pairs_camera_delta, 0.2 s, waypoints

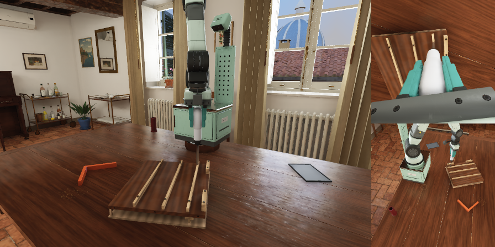R 45 0 755, 2 96 27, 100 0 -6, 34. Camera 406, -1 -97 -24

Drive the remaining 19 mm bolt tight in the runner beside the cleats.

position x=+0 y=+2 z=+0 rotation rx=+0.0 ry=-0.1 rz=+0.3 grip=-34
